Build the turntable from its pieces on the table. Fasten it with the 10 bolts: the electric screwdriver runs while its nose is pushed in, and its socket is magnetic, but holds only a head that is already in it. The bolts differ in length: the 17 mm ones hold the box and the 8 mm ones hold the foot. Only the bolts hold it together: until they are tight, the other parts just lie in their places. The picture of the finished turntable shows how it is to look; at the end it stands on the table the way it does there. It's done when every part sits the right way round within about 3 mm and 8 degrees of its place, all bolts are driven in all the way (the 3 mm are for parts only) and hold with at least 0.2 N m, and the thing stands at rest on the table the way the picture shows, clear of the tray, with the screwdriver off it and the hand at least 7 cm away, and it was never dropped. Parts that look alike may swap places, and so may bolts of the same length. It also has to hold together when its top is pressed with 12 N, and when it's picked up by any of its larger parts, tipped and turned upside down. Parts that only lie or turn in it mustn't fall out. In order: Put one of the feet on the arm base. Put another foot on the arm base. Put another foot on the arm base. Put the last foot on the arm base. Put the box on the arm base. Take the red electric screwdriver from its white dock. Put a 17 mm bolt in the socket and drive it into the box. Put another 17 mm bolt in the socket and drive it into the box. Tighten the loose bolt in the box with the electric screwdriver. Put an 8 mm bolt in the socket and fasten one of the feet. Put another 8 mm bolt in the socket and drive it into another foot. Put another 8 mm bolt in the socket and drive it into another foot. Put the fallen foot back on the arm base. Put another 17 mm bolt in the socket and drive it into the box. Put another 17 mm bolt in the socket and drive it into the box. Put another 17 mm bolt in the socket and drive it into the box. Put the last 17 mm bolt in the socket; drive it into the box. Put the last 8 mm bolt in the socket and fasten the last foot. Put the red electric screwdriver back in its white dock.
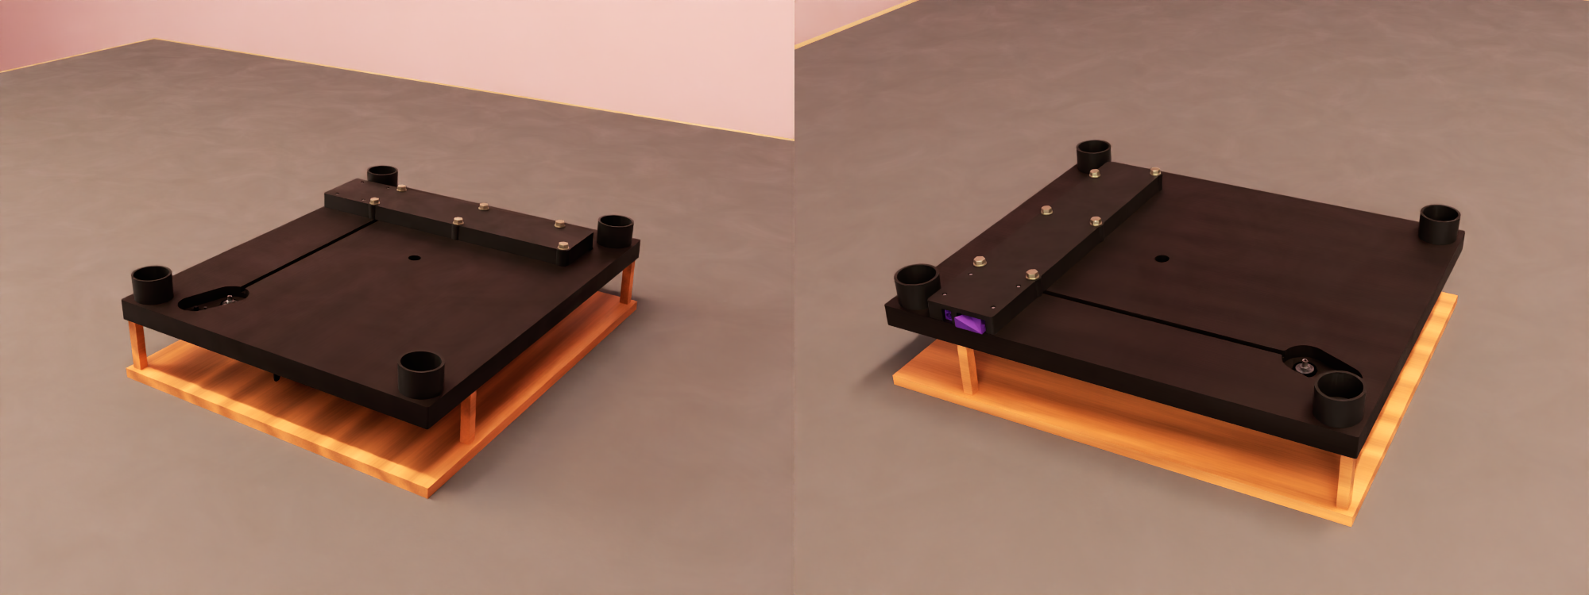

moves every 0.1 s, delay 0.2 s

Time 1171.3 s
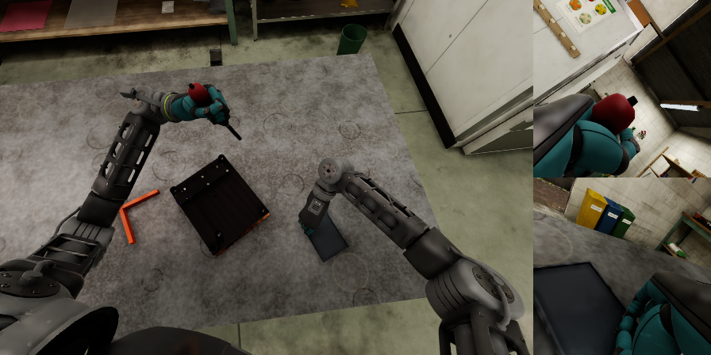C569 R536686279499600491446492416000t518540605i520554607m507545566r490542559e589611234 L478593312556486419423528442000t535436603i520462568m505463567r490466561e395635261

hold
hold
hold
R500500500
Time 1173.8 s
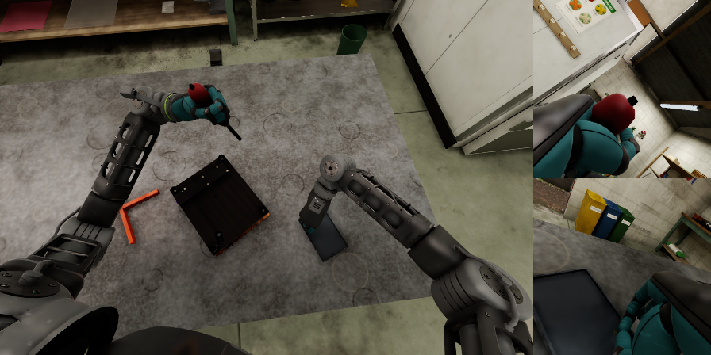C569 R536682279499600491446492416000t518541606i520553608m507545563r490543556e590609235 L478593312556486419423528442000t535436603i520462568m505463567r491466561e395635260

hold
Lr499492494
Ri500495497
hold
hold
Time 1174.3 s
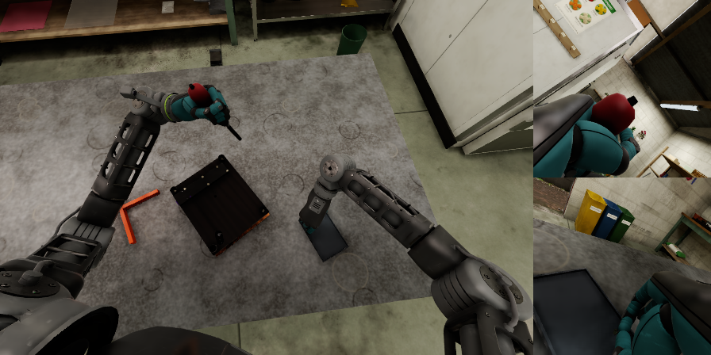C569 R536682279499600491446492416000t518541606i520553608m507545563r490543556e590609235 L478593312556486419423528442000t535436603i520462568m505463567r491466561e395635260

hold
Lm501493491
hold
Lr499492493
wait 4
Li502492489
R500499500 Lm500493491
R500490500
R500480501499501500500 Li501492489r500492494
R500477503497507497500
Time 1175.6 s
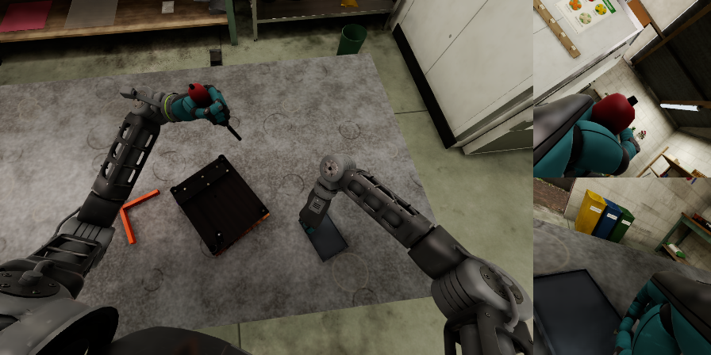C569 R536682279499600491446492416000t518540606i519553608m507545563r490543556e590609235 L478593312556486419423528442000t535436603i520462568m506463567r490466561e395635260

R500481505495513495500
R500487506494516494500
R501493505493517494500
R501496504493517494500
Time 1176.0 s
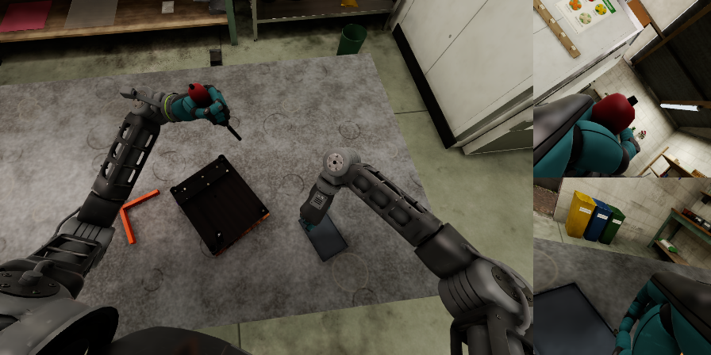C569 R536674280502599487438491422000t518540606i519553608m507545563r490543556e592607235 L478593312556486419423528442000t535436603i520462568m506463567r491466561e395635260

R500497504493517494500
R500497505493517494500e501497501
R501497505493517495500
R502496506493517496500 Lm499493491r499492493
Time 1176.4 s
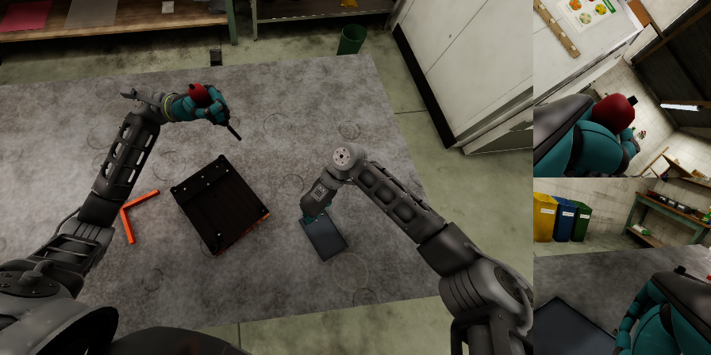C569 R537671281506597476420491441000t518540606i519553608m507545563r490543556e592607235 L478593312556486419423528442000t535436603i520462568m506463567r491466561e395635260

R502496505492517497500
R501496505492517497500
R501497506491517497500 Li501492489
R502497506491516498500
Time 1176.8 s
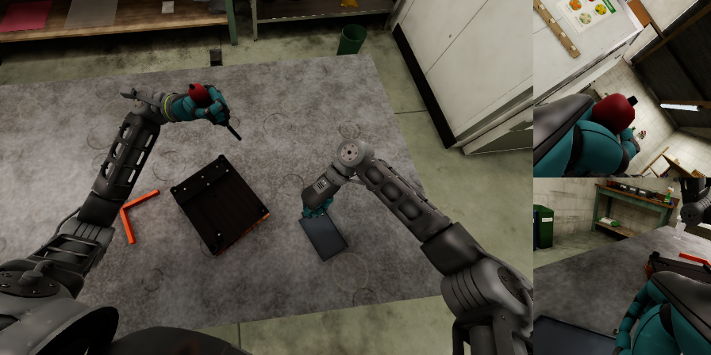C569 R537669283505593464407491465000t518540606i519553608m507545563r490543556e593606235 L478593312556486419423528442000t535436603i520462568m505463567r490466561e395635260

R501496505491516499500
R502496505492517499500 Lm500493491
R503496505492517499500e506499495
R503497505491517500500
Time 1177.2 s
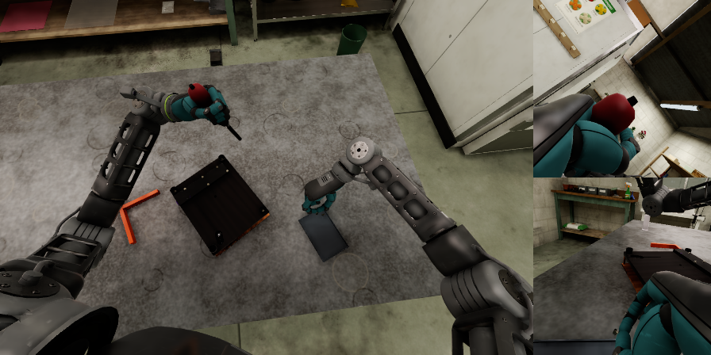C569 R537668284497587451401491490000t518540606i519553608m507545563r490543556e593607234 L478593312556486419423528442000t535436603i520462568m505463567r490466561e395635260

R503497505491517501500 Lm501493491
R503497504491517502500
R503497504492517502500 L501500499
R503497505492517503500 L507503494501500499500
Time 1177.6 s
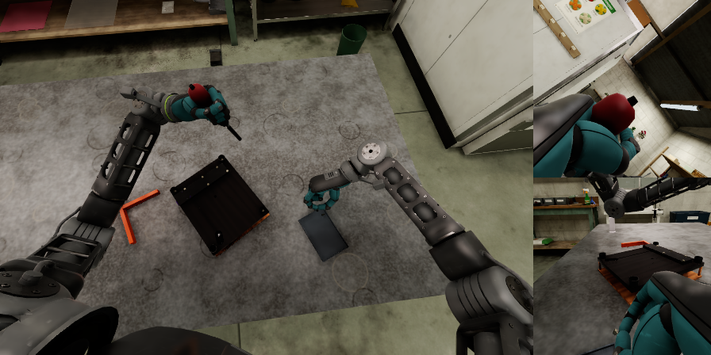C569 R538666286484580443402492517000t518540606i519553608m507545563r490543556e595608231 L478593312556486419423528442000t535436603i520462568m505463567r490466561e395635260

R503497505492517504500 L514506486502500498500
R503498504492517504500 L523509477502500497500
R503498502492517504500e510502487 L530511471503500496500
R503498502492517505500 L533511468503500495500
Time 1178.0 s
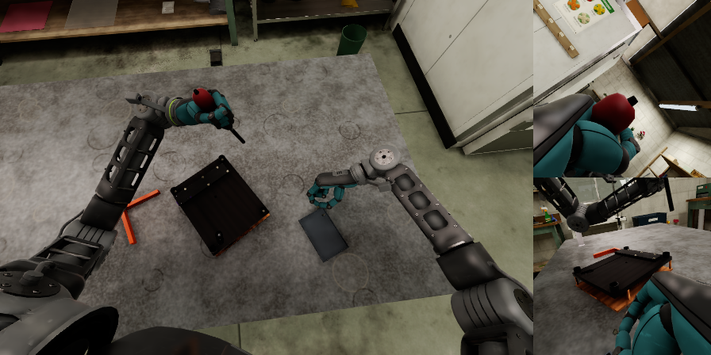C569 R538664288465572440410491542000t518540606i519553608m507545563r490543556e598610226 L481595309556485418424530442000t535436603i520462568m506463567r490466561e397636258

R504497503493517505500 L534510469503499495500
R503497503493517506500 L534511469503499495500
R503497503494517506500 L534512468503500495500
R503497502494517507500 L533511469503500495500r500492494
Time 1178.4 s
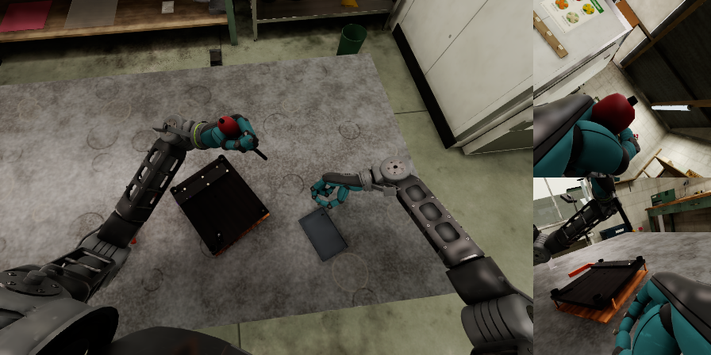C569 R539663289446562443424492564000t518540606i519553608m507545563r490543556e602611220 L495599296555484418427537443000t535436603i520462568m506463567r490466561e403642250

R503497502494517507500 L532511470503500495500m500493490
R503498502495517508500 L532511471503500496500e517507484
R503497502496517508500 L533512471503499496500
R502497502496517508500 L531513475503499496500e510503493
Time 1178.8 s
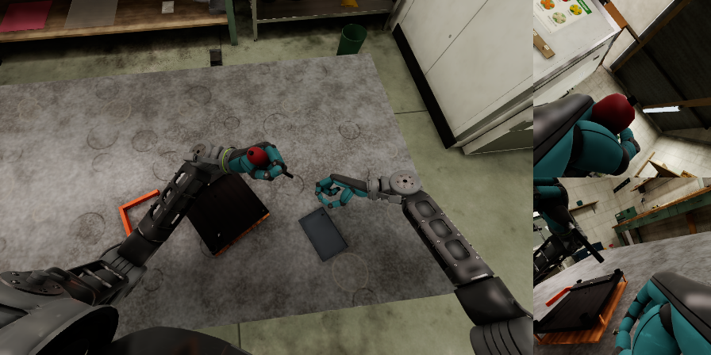C569 R539661291427551454443492582000t518540606i519553608m507545563r490543556e605614211 L509604283554482418430545444000t535436603i520462568m506463567r491466561e412646241

R502497502496516508500 L527514481502500497500e505501501
R501498502497514507500 L517513491m499493491e503500505
R500498501498511505500 L509511498e501500505
R500498501499506503500i501496498 L504507500
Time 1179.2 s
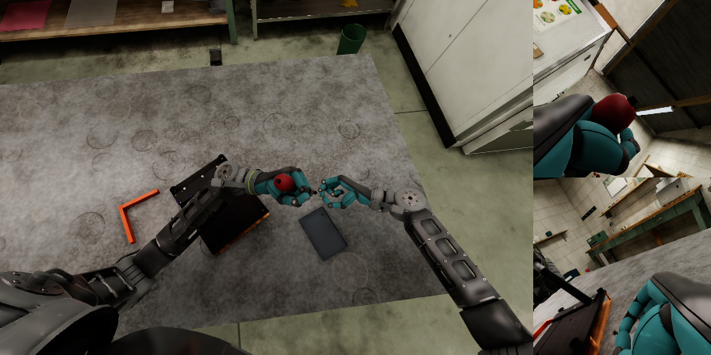C569 R540659292413539471466492594000t518540606i519553608m507545563r490543556e607617201 L522610272553481417433551445000t535436603i520462568m506463567r491466561e418648238

hold
Rt501507496
hold
L500500500501500500500m500493491
